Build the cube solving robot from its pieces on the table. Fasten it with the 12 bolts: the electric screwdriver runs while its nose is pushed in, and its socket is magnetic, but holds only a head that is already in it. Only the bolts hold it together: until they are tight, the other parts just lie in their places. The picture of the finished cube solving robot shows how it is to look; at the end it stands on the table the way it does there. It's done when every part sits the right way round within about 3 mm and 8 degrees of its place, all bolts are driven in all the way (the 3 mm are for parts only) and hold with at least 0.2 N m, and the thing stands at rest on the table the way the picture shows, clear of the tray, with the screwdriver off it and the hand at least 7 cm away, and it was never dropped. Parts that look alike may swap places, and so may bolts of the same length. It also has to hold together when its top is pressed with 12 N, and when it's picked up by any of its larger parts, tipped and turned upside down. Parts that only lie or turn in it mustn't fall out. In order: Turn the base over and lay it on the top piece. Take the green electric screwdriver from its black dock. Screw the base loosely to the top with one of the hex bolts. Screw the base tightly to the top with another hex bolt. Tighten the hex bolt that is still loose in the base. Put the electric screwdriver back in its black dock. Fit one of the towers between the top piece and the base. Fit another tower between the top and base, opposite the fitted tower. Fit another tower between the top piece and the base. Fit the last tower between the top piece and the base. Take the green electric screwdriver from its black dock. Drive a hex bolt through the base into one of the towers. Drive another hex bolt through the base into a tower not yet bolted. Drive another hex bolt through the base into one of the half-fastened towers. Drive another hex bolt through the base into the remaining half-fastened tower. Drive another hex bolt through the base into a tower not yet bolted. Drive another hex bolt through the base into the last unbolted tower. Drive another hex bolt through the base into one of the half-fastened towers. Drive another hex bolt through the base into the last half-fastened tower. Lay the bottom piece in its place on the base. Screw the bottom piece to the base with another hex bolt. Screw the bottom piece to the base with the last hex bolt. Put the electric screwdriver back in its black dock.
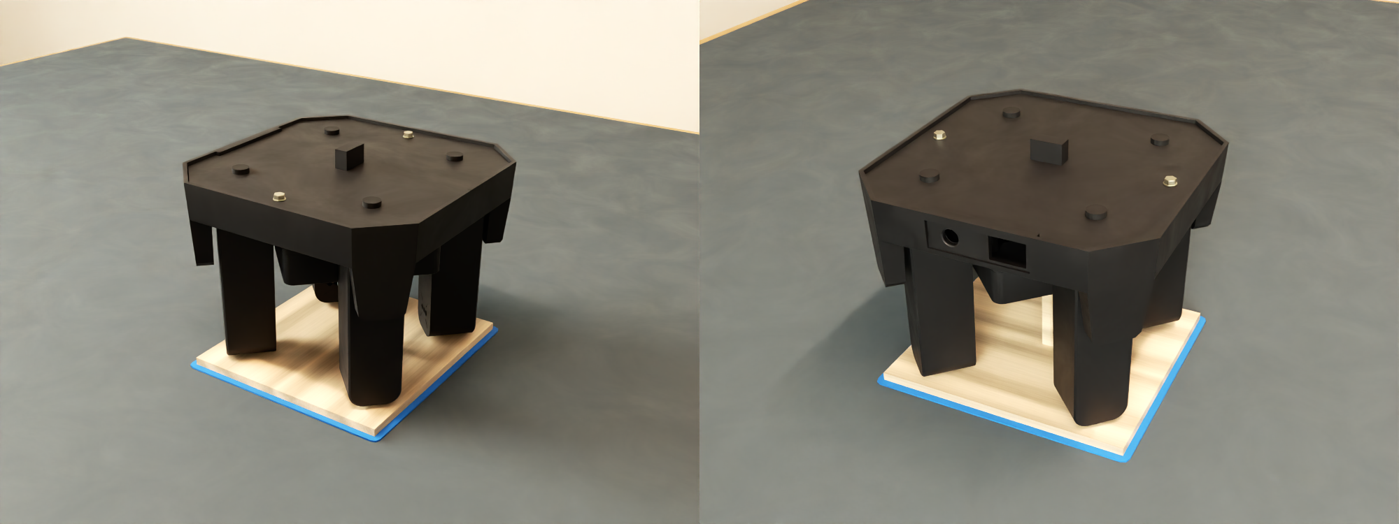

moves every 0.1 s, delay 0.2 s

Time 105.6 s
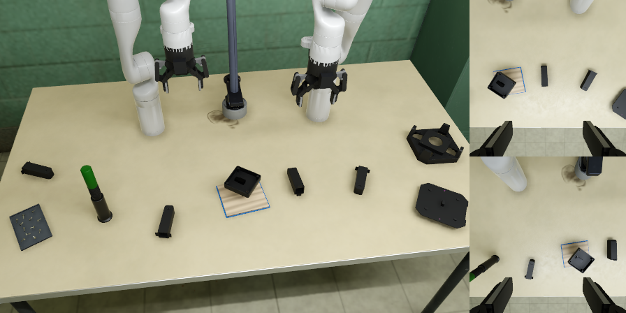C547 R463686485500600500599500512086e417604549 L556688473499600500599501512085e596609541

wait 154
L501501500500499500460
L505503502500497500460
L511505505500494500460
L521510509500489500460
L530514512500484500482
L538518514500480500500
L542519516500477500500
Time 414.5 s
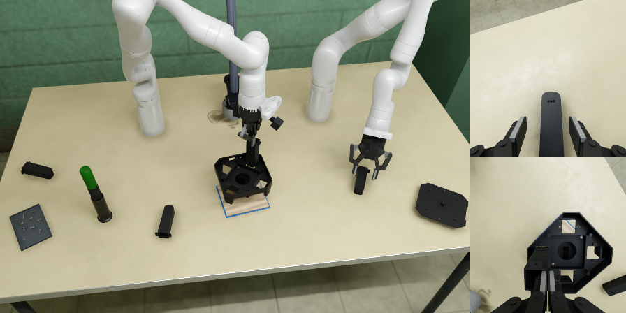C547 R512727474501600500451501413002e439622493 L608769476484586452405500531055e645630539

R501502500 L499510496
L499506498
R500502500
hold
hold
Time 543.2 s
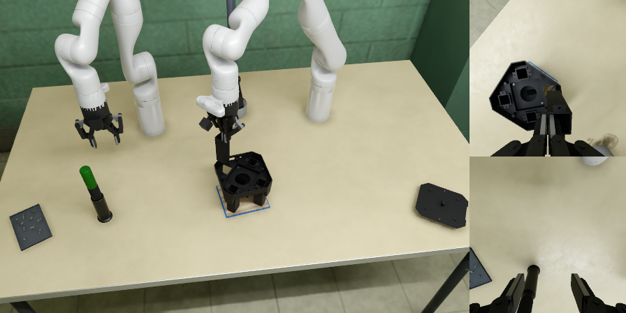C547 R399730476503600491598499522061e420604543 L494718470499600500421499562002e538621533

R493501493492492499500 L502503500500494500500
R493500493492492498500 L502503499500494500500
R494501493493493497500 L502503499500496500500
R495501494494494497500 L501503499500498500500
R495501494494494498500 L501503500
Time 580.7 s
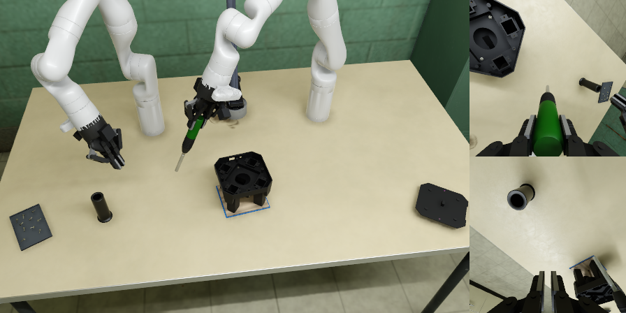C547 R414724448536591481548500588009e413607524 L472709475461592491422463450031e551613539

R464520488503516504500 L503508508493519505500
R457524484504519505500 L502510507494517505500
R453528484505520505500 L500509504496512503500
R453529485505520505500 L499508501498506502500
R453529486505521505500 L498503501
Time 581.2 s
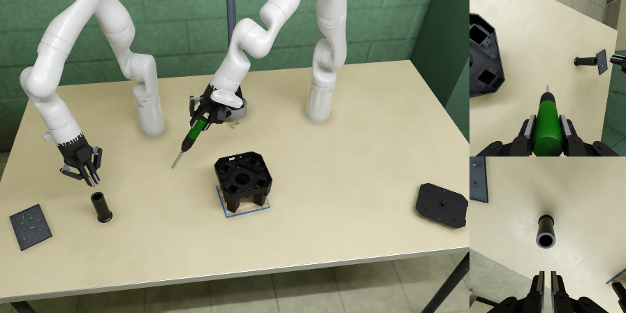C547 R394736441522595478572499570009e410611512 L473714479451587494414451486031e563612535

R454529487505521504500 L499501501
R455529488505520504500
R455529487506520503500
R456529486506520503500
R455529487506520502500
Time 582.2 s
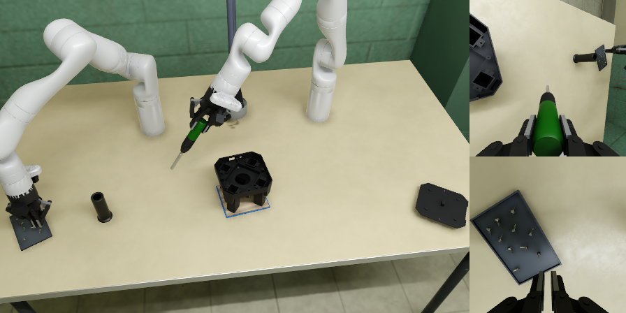C547 R348767426501600492600500506009e400639472 L473716479450587494414450489031e563612533

R497511500
R500505500499500500500
hold
hold
hold
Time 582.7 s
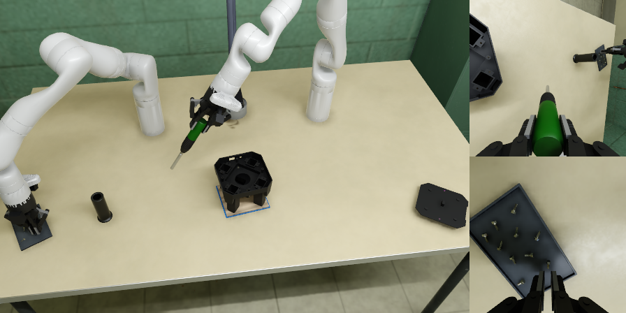C547 R346774426500600493600500502009e397646468 L473716479450587494414450489031e563612533

R500500500
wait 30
R500501500
R500502499500501500500
R500504499
R499505499
R499505499
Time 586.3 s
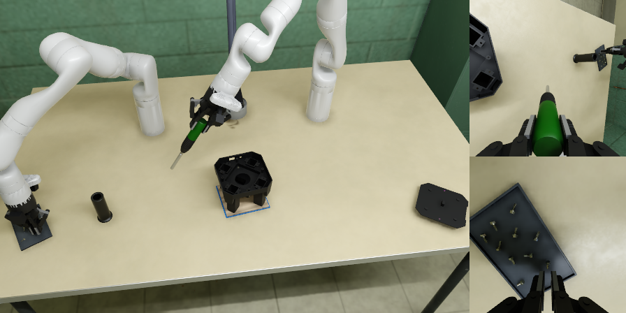C547 R346774426500600493600500502009e397646467 L473716479450587494414450489031e563612533

R500505500
R501504500
R501503501
R500502500
R500502500
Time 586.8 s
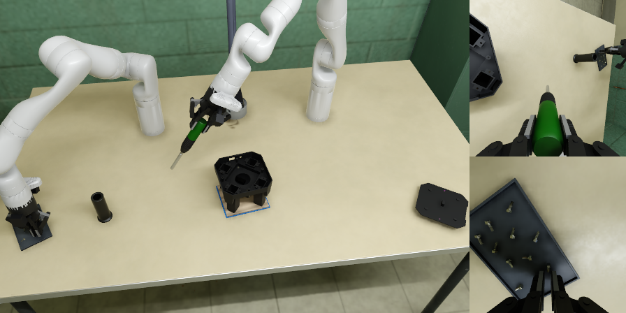C547 R346776426500600493600500501009e396647466 L473716479450587494414450489031e563612533

hold
R500501501
hold
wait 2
R500502501500501500495
hold
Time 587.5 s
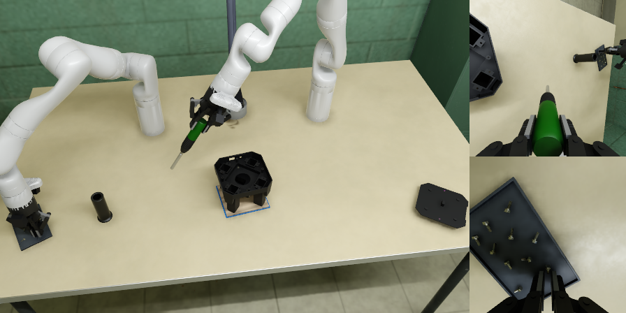C547 R346777426500600493600500501009e396647466 L473716479450587494414450489031e563612533

hold
R500499501
hold
R500499500
R500502499
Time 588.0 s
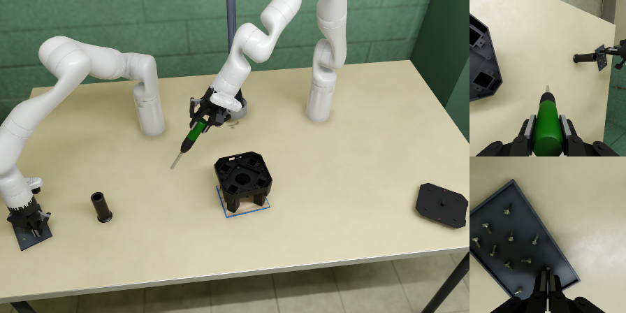C547 R346777426500600493600500501002e396647466 L473716479450587494414450489031e563612533

R500502499
hold
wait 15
R500500500
R500496500
R501489500501500500500
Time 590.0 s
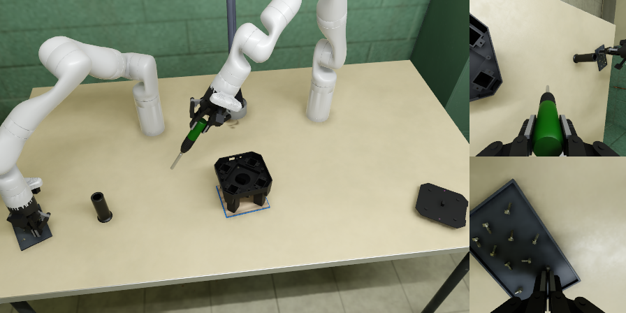C547 R345777426500600493600500501002e396647466 L473716479450587494414450489031e563612533

R502480500501501500500
R505474501503504500500
R510469505506507500500
R520468509509510499500e529495498
R527469514511514498500e535501493
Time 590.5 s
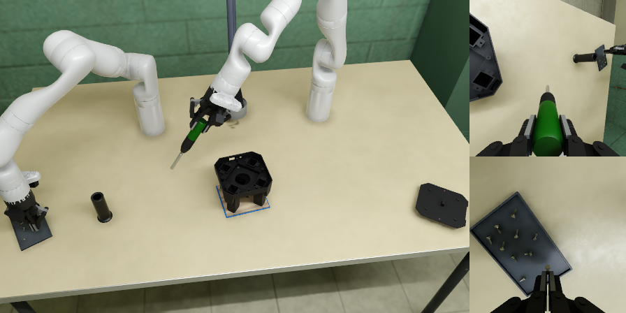C547 R347768427500600496600500496002e399644468 L473716479450587494414450489031e563612533

R533470516513517497500
R539471519515518496500
R543473522515518495500
R544477524514518494500
R543481524514518494500
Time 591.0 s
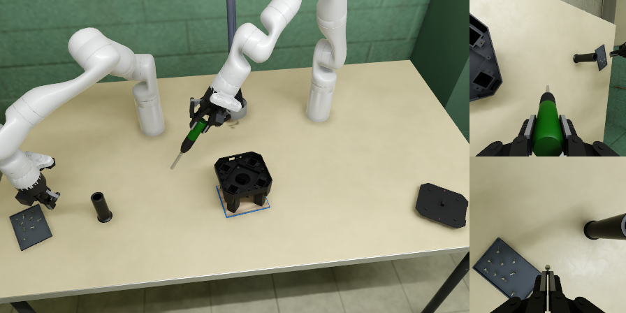C547 R364751436506598517595500469002e415642467 L473716479450587494414450489031e563612533

R544486525513517493500
R546491525512517491500
R548494525512519490500
R550498525512519489500
R551503525512519488500
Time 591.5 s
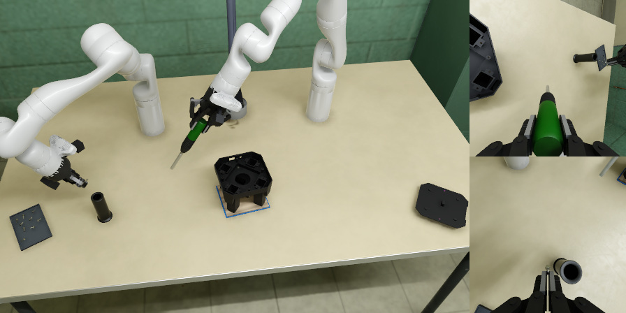C547 R387743449525591534580500440002e422640469 L473716479450587494414450489031e563612533

R551508525511519487500
R548513524509519487500
R544517522508518487500
R540521520507518487500
R540526519506518487500
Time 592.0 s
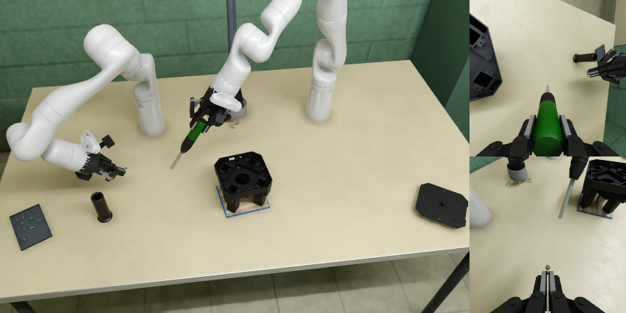C547 R413747463555576536555500416002e424641468 L473716479450587494414450489031e563612533

R540531519505519486500
R538534518505519486500
R531532515503517487500
R523527512502514489500e475537480
R515519508501511493500
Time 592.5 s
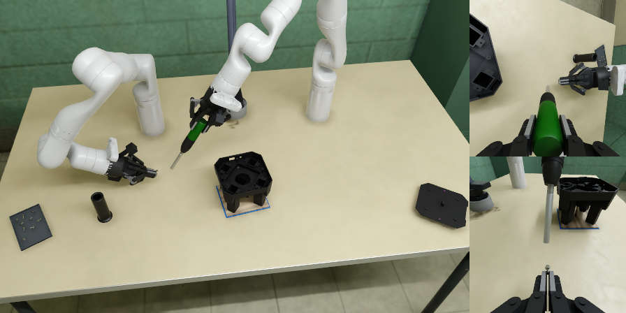C547 R434762473580556521525500403002e416652460 L473716479450587494414450489031e563612533

R508512505501507496500
R503506502
hold
hold
hold
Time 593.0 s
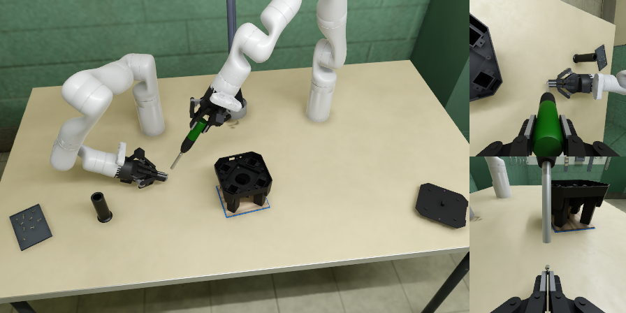C547 R439769476587547511512501401002e408664454 L473716479450587494414450489031e563612533

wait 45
L500499499
L500501499
L499503499
L497505500
L495506500
L495507500
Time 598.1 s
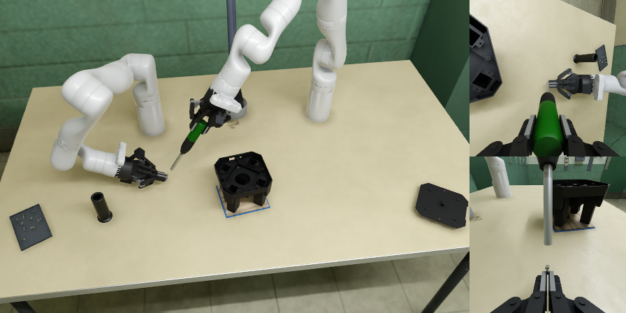C547 R439769476587547511512501401002e408664454 L472717479450587494414450489031e563612532

L496506500
L497505500
L497505501
L498504500
L498502500
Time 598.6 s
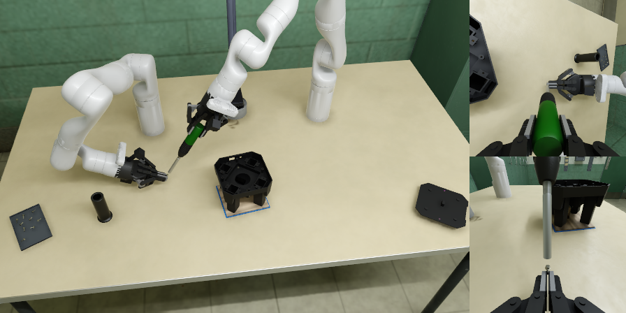C547 R439769476587547511512501401002e408664454 L470720479450587494414450489031e561614530

L498501499
L498501499
R500499500 L499501499
hold
L500501500
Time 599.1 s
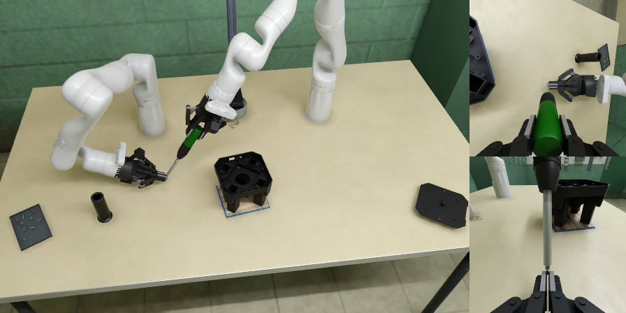C547 R439769476587547511512501401002e408664454 L469722479450587494414450489031e560614529

L500501500
L499501500
L499501500
R500499500
hold
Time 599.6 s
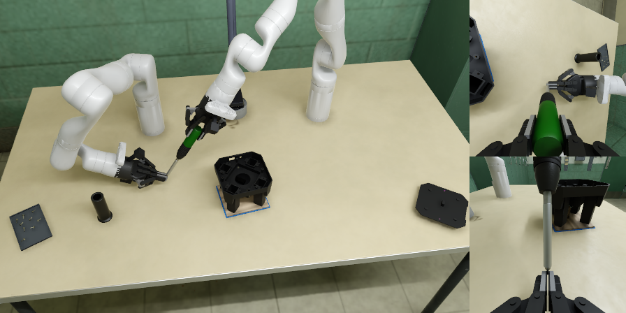C547 R439769476587548511512501401002e408664454 L469722479450586494414450489031e560614529

hold
hold
hold
L499501500
hold
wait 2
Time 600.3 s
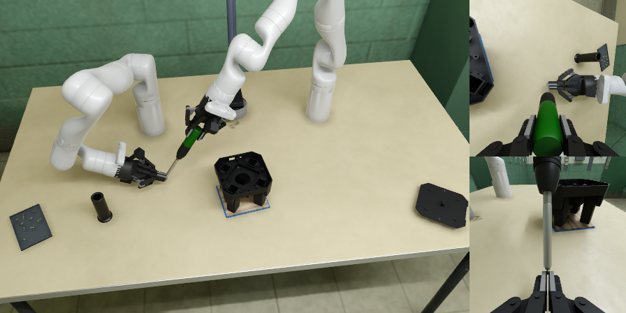C547 R439769476587548511512501401002e408664454 L469722479450586494414450489031e560615529

hold
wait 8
R500499500500500501500
R500499500499500505500 L499501500
R500498499499500508500
R500497499499500509500 L498500500
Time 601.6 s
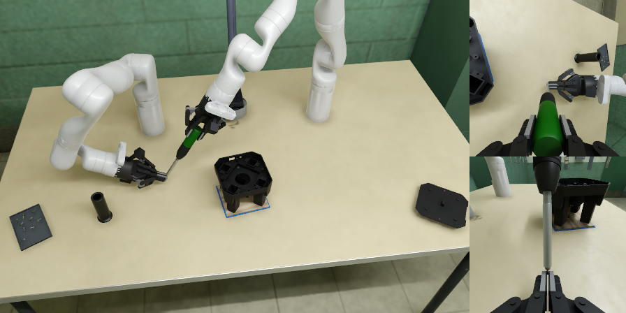C547 R439769476586549511512501401002e408663454 L469723479450586494414450489031e559615529

R499497500499500511500
R499497500498500514500
R499497499498500512500e531476515 L499501500498503500500
L500500500496508500500
L500501500492514499500
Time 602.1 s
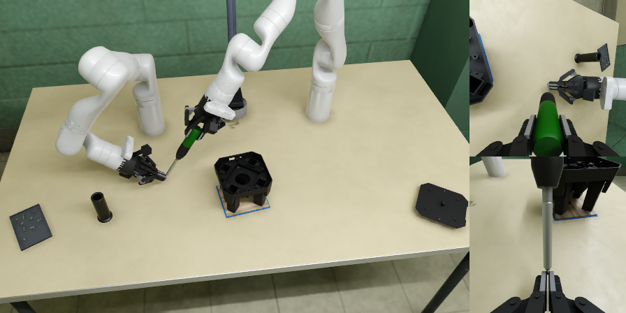C547 R438768475574566508511500401002e420651461 L468722479450587494414450490031e559615529

L499501500489519499500
R500499500 L499501501487523498500
L499502500487524498500
L500502500487524499500
L500502500486524499500
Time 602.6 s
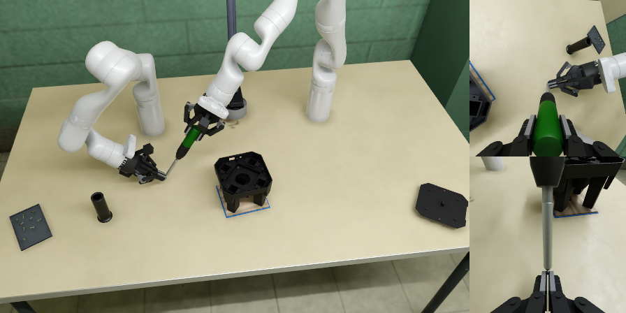C547 R438768475572568508511500401002e424649463 L468722479451587494415454527031e561615527

L500501500486525498500
L500501500486525498500
L500501500488522498500
L500501500490519499500
L500501500493513499500
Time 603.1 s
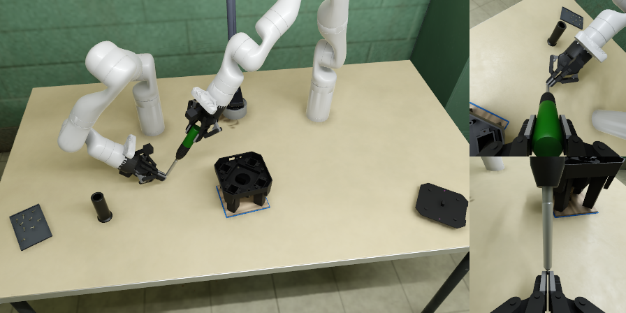C547 R438768475572569508511500401002e424649463 L468723478450587494437469571031e564616524

R500499500500500500500 L500502500497506500500
hold
hold
hold
hold
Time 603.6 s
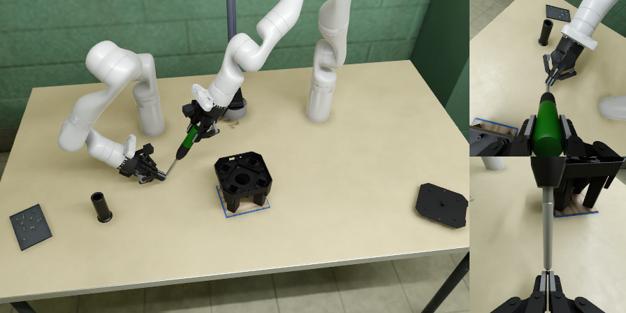C547 R438768475572569508511500401002e425648463 L468723478450587494449476583031e565616522

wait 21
R501499500501500495500 L499500500503496500500
R501500500501500491500 L499500500506490500500
R500500500501500492500 L498501500509483501500
L498501501512478501500
R501499500 L499500500514476501500
L500501500514476501500
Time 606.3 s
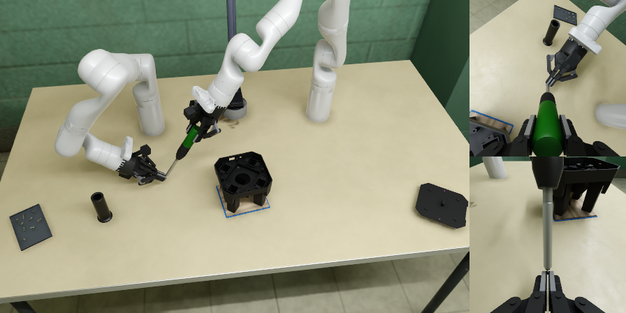C547 R438769475577563509512500401002e419653459 L468723478450587494438470573031e564616523

L500501501514475501500
L499501501514475501500
L499501501514475501500
L500501500514476501500
L500500500513479501500
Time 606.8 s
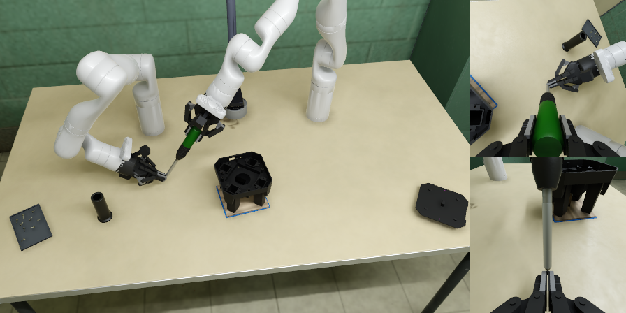C547 R438769475578562509511500401002e419653459 L468723478450587494416454529031e561615526

L499500500510482501500
L498500501506489500500
hold
R500501500
hold
